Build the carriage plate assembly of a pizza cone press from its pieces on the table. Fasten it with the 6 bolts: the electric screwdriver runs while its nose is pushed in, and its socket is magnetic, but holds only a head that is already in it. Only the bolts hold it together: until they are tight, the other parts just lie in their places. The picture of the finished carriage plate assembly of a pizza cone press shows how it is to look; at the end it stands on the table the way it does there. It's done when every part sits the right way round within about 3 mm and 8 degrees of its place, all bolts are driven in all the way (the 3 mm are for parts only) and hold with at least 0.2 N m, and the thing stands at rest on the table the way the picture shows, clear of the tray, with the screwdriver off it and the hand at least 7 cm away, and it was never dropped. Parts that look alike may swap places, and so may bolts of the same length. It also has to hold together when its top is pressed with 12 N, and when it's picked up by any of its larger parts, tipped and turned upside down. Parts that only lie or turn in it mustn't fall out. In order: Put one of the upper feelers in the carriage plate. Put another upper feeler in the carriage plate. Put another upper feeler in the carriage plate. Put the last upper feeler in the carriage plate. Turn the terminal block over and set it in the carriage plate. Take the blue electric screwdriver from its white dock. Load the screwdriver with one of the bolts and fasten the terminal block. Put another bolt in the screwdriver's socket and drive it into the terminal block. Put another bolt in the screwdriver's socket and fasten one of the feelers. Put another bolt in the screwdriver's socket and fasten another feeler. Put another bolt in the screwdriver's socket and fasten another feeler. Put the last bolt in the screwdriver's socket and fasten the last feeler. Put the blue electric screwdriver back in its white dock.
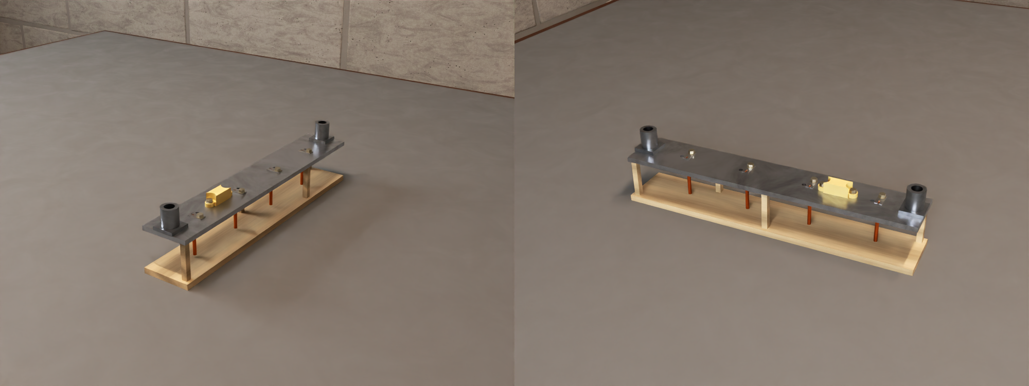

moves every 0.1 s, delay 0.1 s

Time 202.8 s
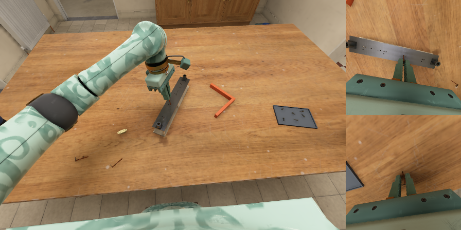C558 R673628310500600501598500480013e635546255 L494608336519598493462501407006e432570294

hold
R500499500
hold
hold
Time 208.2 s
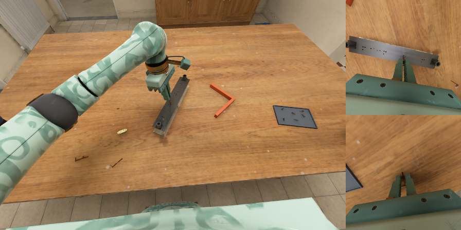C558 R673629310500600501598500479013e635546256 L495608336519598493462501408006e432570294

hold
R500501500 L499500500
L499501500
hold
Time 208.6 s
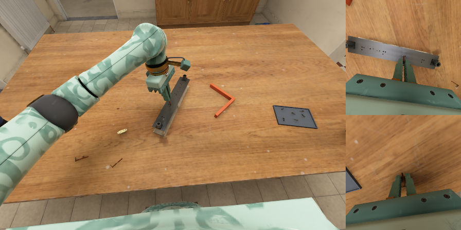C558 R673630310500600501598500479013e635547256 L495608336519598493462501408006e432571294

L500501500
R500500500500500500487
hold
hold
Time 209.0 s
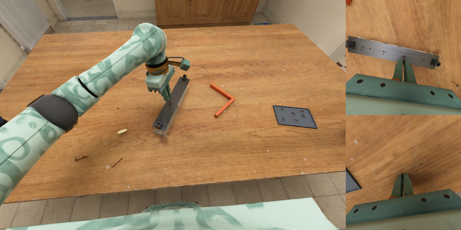C558 R673630310500600501598500479002e635547256 L495609336519598493462501408006e432571294

hold
hold
hold
hold
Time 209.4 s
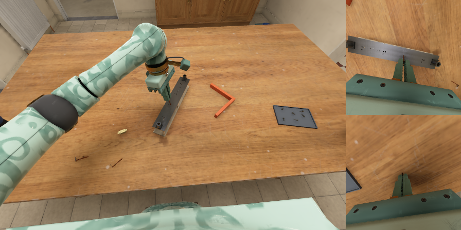C558 R673630310500600501598500479001e635547256 L495609336519598493462501408006e432571294

hold
hold
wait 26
L501499499501500503500
L502499499502500506500
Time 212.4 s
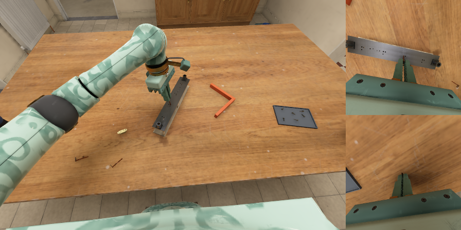C558 R673630310500600501598500479002e635547256 L495609336519598493462501407006e432571294

L502499499503500508500
L503499498503500509500
L503500498503501509500
L503500499503501508500
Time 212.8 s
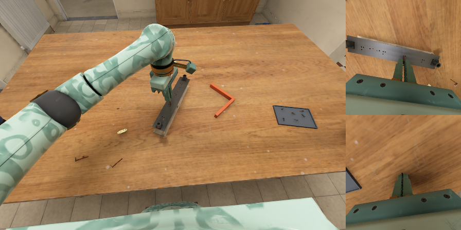C558 R673630310500600501598500479002e635547256 L496609336509600497462500407006e435568295

L502502499501500505500
L501504499
L500509499500500500500
L500513499
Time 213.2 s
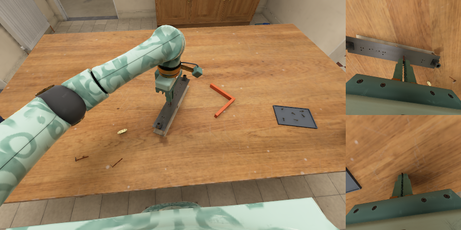C558 R673630310500600501598500480002e635547256 L496609336500600499462499408006e439566296

L500518499
L501512500
L500510499
L500508500
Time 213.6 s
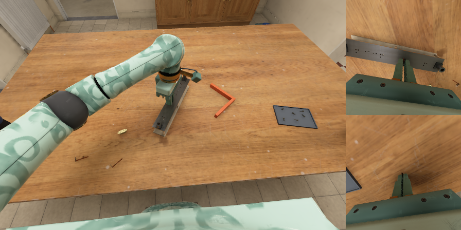C558 R673630310500600501598500479002e635547256 L496614335500600499461499408006e439569295

L500507500
L500504499
hold
hold
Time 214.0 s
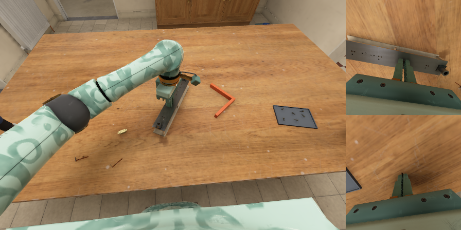C558 R673630310500600501598500479002e635547256 L496617335501600499461499408006e439571294

L501500500
hold
hold
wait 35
L500500499500500500514
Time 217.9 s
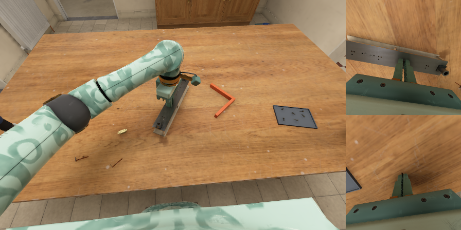C558 R673630310500600501598500479002e635547256 L496617335500600499461499408006e440571294

R500497500 L500499499500500500504
R499493500 L500499500
R494488500498501501500
R487484500496503503500
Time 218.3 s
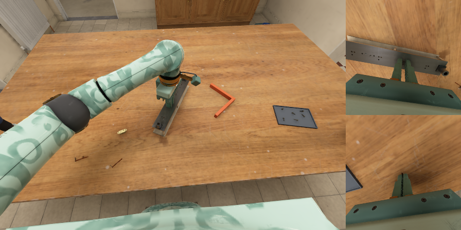C558 R672628310500600501598500479002e635546256 L496617335500600499461499408010e439571294

R474483500494504504500 L500498500
R462485501492505505500 L500496500
R453488501491506506500 L500492499
R448490502490506507500 L499489499
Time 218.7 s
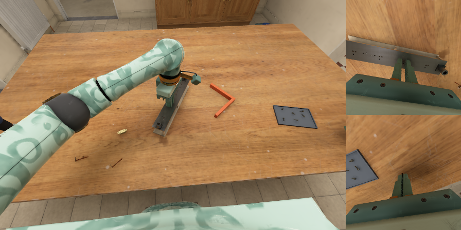C558 R660622310494600492596503473002e636543254 L497616335500600499461499408010e439570294

R445490502490506507500 L501486498501500499500
R443491503490506507500 L502485497501501498500
R444491502490506506500e497499511 L504484494501502497500
R444491502490506506500 L507485492502503496500
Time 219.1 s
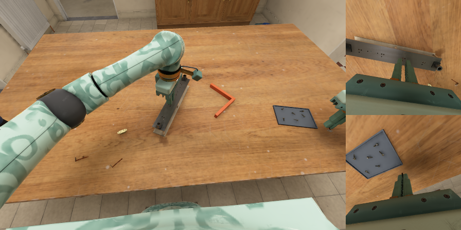C558 R638618312484597479593507464002e635543255 L497610334502600500461501408010e438568295

R444490502489506506500 L509485491503504495500
R443490501489506506500 L510485490504504494500e495503497
R443489502489506506500 L510485489504504494500
R443489503489505505500 L510486488503504495500
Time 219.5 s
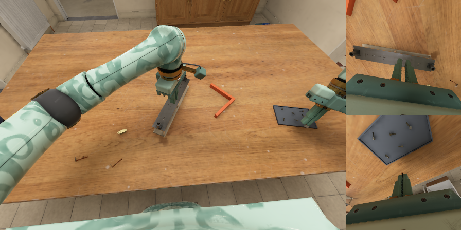C558 R614614313475591467589508455002e633544261 L501604331510599505456509411010e435568295

R444490503489505505500 L509486489503504495500
R444490503489505505500 L509485490504505494500
R445489502489506505500 L510485490504504494500
R444488502489505504500 L510485489504504495500
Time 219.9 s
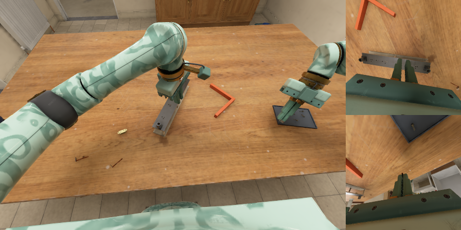C558 R591610314466583455585506447002e629546270 L505599326518598509451517414010e433568295

R445489502489505504500 L510485489504504495500
R445489502488505504500 L510485489504504494505
R445490502488505504500 L511486489504504494500
R446489503489504504500 L510486489505504495500e502505499
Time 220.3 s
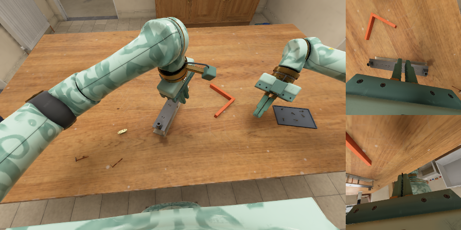C558 R568606315459572445580500440002e622550280 L509593322527595514449526418010e433568295

R447489503489504504500 L510485489505504495500
R446489503489504504500 L510486489504504495500
R446489503488504503500 L510489491504504495500
R447490503488504503500 L509493493504504495500
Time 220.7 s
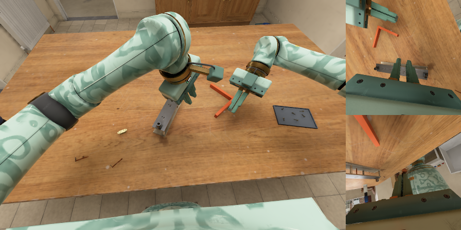C558 R545601317452560436577494437002e611556290 L513587318534592519446536424015e433569294

R450490502489504503500 L508499496503503496500
R457491502491503503500 L508505498503502498500
R469493502494502502500 L506507500
R481496502496502501500 L503506500
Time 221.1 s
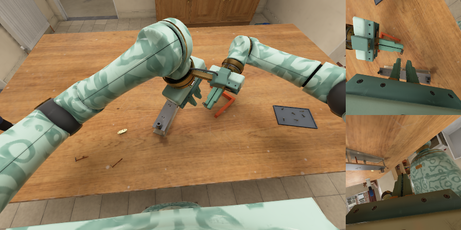C558 R525597318448548430575487435002e598561298 L517587316539590521445541428015e435573293

R491498501 L502503500
R497499500
hold
hold
hold
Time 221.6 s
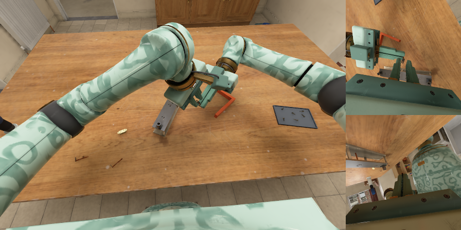C558 R522596318446546429574486434002e595562299 L518588317539589522445542428015e435574292

hold
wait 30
L501501500501503500500
L502503501502507501500
L503505502503507502500
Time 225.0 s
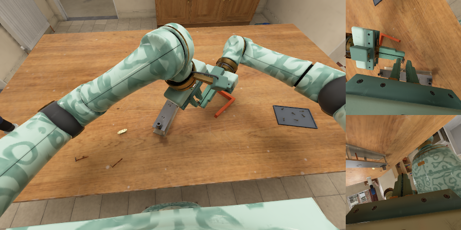C558 R522596318446546429574486434002e595562299 L518589317540589521443542430015e435574292

L503505502502504501500
L502504500
L501503500500500500500
hold
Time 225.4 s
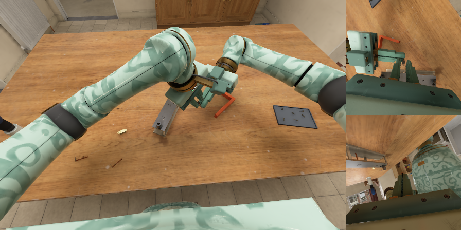C558 R522596318446546429574486434002e595562299 L519591318539589521439543434015e437576291

hold
L500500499500500500485
hold
hold
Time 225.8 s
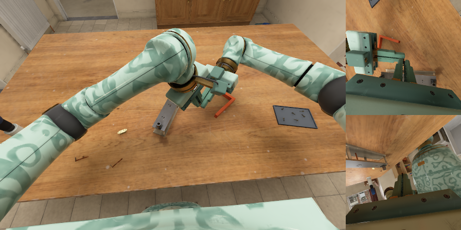C558 R522596318446546429574486434002e595562299 L519591318539590521438542434006e437576291

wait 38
R500499499500500500514
R500499499500500500511
hold
R501499502 L498497499
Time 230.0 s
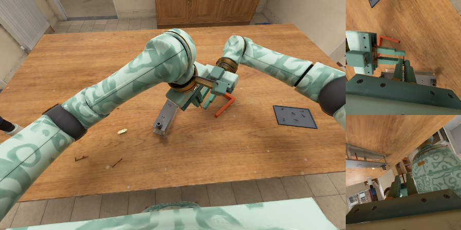C558 R522596318446546429574486434016e595562299 L519591318539590521438542434006e437576291

R503497504 L495496499498499501500
R505494507 L488497500495497501500e493496501
R507491509 L480501501492494502500
R506490507 L470508502489492504500
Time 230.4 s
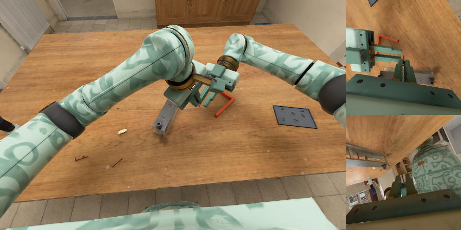C558 R523595320446546429574486434013e594561300 L516591318538591519439540431006e435575292

R504491505 L462514505486490505500
R502493503 L457519507485488506500
R501496500 L457521507485488507500e475498496
R500498499 L463521505486489507500
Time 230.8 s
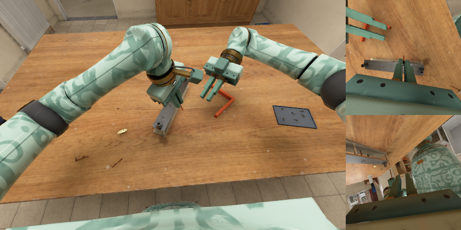C558 R525592323446546429574486434013e594558301 L502596319531595506448522417006e425572292

L471520504488490507500
L481517503492492505500
L490515501495495503500
L496511499497497502500
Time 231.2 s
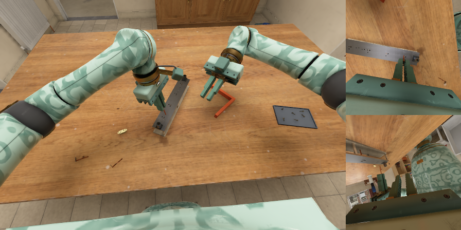C558 R525591323446546429574486434013e594558301 L489604321522597493460503408006e419572290

L499507499
hold
hold
hold
